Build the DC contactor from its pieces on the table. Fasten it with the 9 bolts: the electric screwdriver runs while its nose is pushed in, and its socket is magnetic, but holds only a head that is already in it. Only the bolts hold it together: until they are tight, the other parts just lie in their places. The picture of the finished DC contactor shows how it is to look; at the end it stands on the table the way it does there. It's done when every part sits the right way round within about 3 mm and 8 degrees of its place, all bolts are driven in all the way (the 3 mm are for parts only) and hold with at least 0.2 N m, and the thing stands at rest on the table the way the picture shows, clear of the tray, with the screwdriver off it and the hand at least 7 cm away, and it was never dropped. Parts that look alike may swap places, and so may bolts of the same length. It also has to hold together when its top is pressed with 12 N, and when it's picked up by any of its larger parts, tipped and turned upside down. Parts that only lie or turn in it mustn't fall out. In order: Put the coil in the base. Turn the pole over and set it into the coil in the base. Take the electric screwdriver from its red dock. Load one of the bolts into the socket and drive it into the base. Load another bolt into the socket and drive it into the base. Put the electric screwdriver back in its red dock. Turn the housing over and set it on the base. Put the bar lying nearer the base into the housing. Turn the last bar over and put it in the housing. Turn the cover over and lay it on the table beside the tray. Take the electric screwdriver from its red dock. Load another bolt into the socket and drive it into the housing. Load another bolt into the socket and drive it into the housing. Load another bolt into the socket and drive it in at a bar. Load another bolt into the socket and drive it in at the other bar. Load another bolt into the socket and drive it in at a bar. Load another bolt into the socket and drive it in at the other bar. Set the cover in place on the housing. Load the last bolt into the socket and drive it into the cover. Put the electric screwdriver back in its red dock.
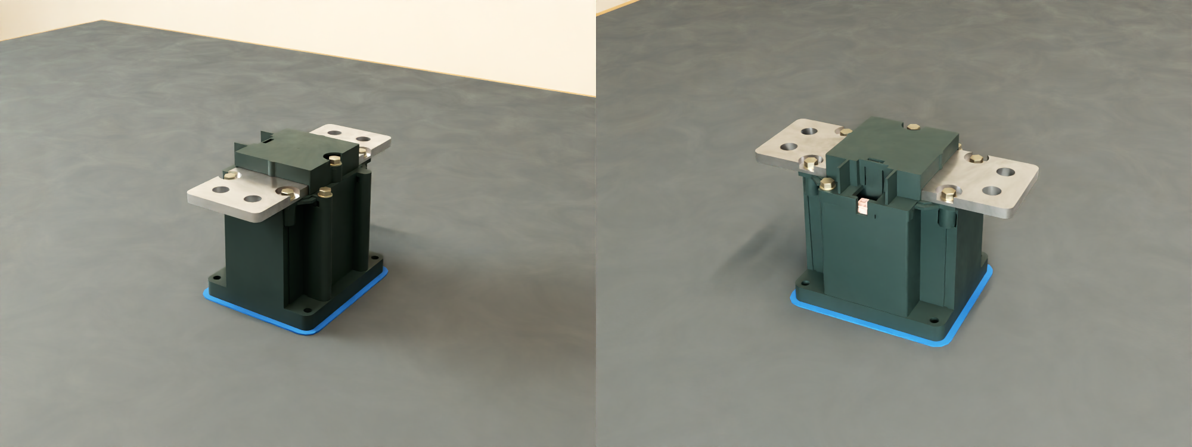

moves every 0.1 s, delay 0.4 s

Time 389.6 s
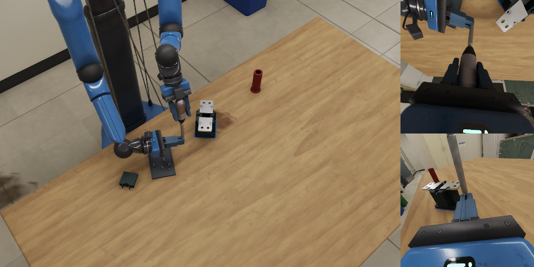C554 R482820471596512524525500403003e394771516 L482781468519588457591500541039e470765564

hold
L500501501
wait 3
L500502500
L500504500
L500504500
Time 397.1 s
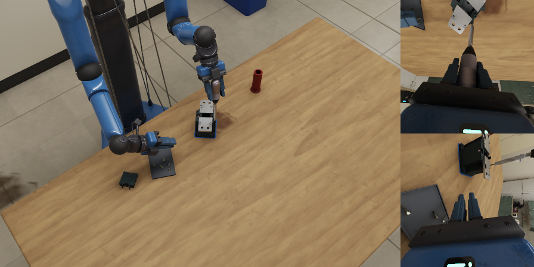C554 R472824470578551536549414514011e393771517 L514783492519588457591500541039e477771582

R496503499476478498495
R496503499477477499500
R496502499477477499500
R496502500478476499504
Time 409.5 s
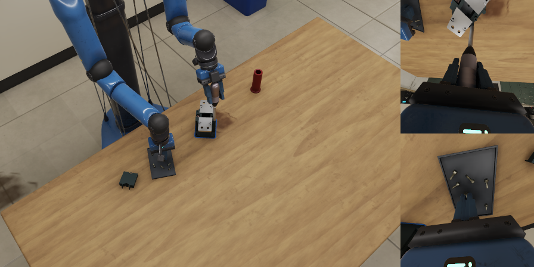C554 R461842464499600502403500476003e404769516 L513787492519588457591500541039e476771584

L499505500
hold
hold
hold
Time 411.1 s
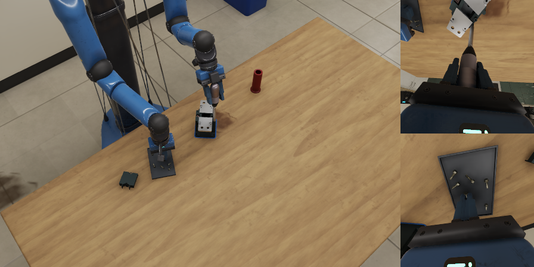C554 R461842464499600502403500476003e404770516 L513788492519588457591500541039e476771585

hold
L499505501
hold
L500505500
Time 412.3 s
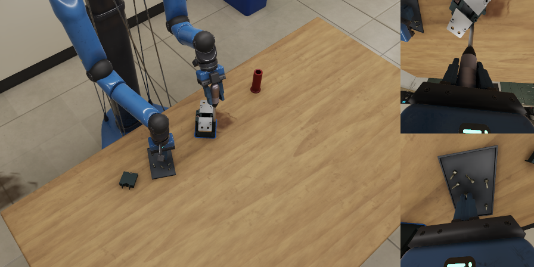C554 R461842464499600502403500476003e404770516 L513789492519588457591500541039e476771585

hold
hold
hold
hold
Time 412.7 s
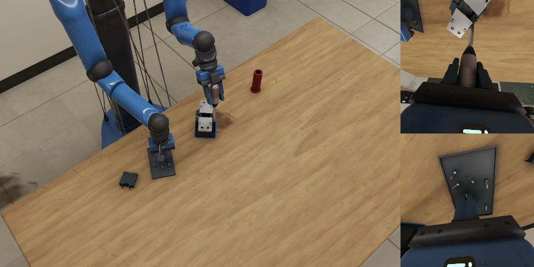C554 R461842464499600502403500476003e404770516 L513789493519588456591500542039e475771585

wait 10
R500498499 L499503501
R500494499 L499501501
R499487500 L499498500
R500481500500502499500 L499494500
R501478501502507498500 L499486501
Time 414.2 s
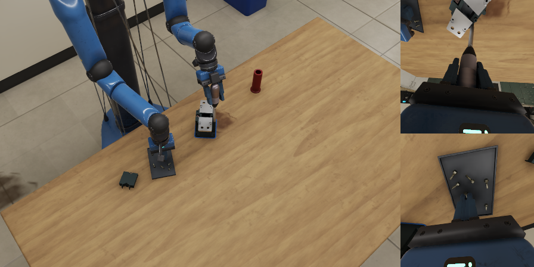C554 R461842464499600502403500476003e404769516 L513789493519588456591500541039e475771585

R501479502503513497500 L497476501
R502487502505520495500 L493474497
R504495502508526494500 L487477491
R505498502509530494500 L478483482
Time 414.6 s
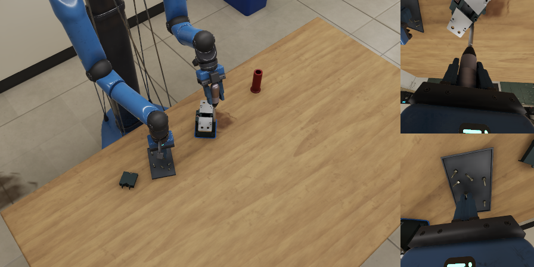C554 R461836463500600502403500477003e403770517 L513788492519588457591500541039e476771584

R505499502510531494500 L469489474500501500500
R504499502512531494500 L464492471
R504499502512530495500 L463494471499501501500
R504498503513530496500 L463495471
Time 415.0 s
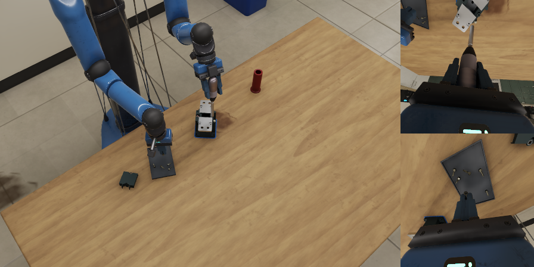C554 R462830464509599509401508507003e402770517 L510778491519588457591501541039e477770579

R504498503514530496500 L467496473500500501500
R505498502515529497500 L474500478
R505498501516529498500 L483504485500500500500
R505498501517528499500 L491507492
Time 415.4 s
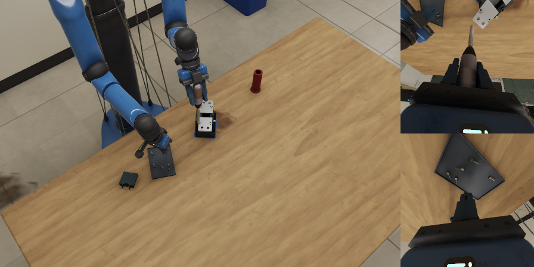C554 R464830465523595518416510554003e400770516 L495774478518588457592501540039e474767569

R504498502519527499500 L497508498
R505497502519527499500 L499506500
R505497502520527500500 L500503501
R504498501521526500500
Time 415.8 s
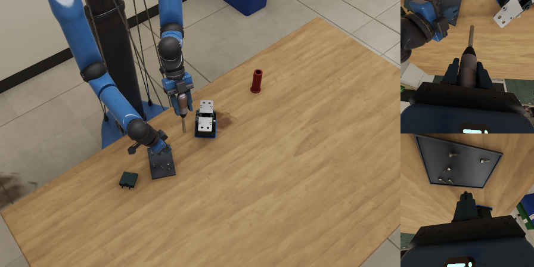C554 R466829465538589526449497586003e398770516 L484775468518589457592501540039e470764562

R504497501521525501500
R504497501522524501500
R504497502523524501500
R503497502524523502500
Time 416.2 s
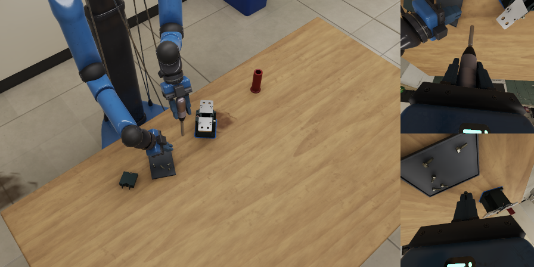C554 R468828466551580532489469594003e397770515 L483778467517589457592501540039e470764563

R503497501525522502500
R504497501525521502500
R504497501526521502500
R504497501527520502500
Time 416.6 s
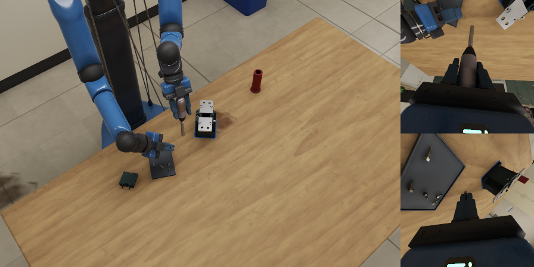C554 R470827466564568536523439576003e396770514 L483778467517589457592501540039e470764563

R504497501527519503500
R503497500527518503500
R503497500528517502500
R503496500529516502500
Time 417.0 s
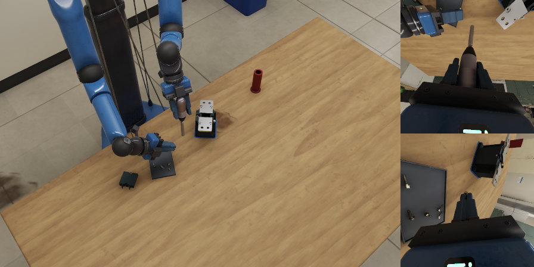C554 R472826467574556538544418535003e395770514 L483778467517589457592501540039e470764563

R503496500529516503500
R503497500529515503500
R503498500530514502500
R503497500531513502500
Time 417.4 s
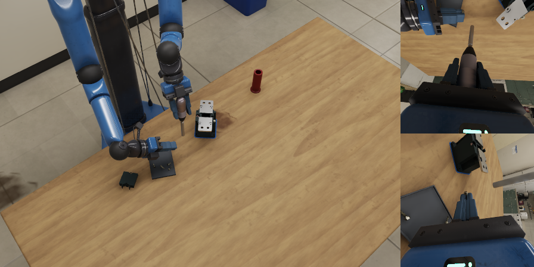C554 R473825467583543537551415484003e395770513 L483778467517589457592501540039e470764563

R502497500531513502500
R502497500531512502500
R503497501530510502500
R505496502527509501500
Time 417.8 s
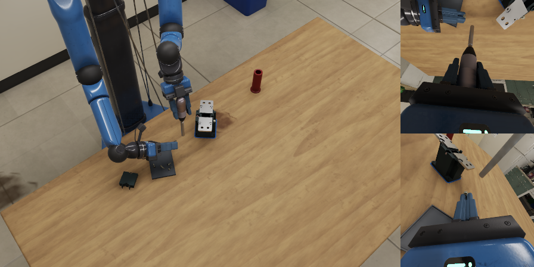C554 R475824467589530533545436438003e395770512 L483778467517589457592501540039e470764563

R507496505523507501500
R510495508515505501500
R511494509507503500500
R508496507
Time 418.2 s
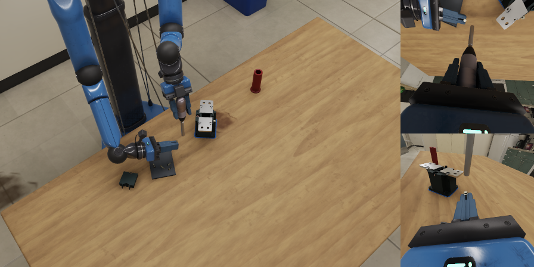C554 R476823467594518528532475409003e394770513 L483778467517589457592501540039e470764563

R505497505
R502498502500500500500
hold
hold
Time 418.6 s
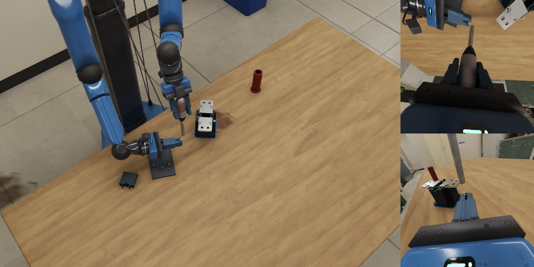C554 R480821470596512524524499403003e394771516 L483778467517589457592501540039e470764563

hold
hold
hold
hold
hold
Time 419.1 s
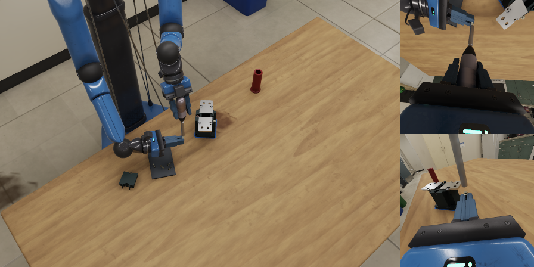C554 R481820471596512524524499403003e394771517 L483778467517589457592501540039e470764563

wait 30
L499501501
L499503501
L499504501
L499504502
L499503502
L500502501
hold
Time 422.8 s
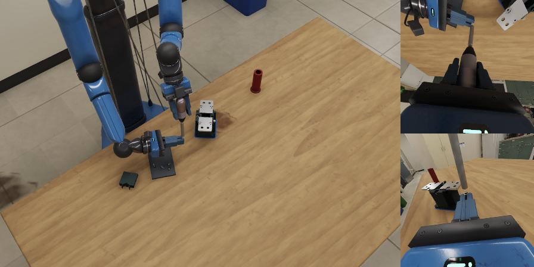C554 R481820471596512524524499403003e394771517 L483779467517588457592501540039e470765563

L500500501
L500500501
L500500500
L500500500
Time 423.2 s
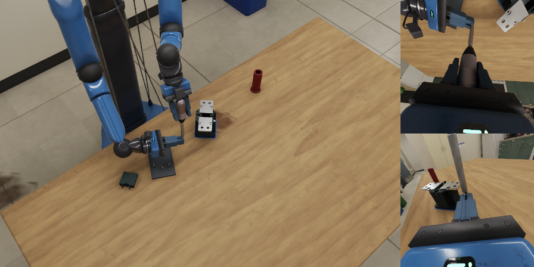C554 R481820471596512524524499403003e394771517 L483781468517589457592501540039e470765564

L500501500
hold
hold
hold
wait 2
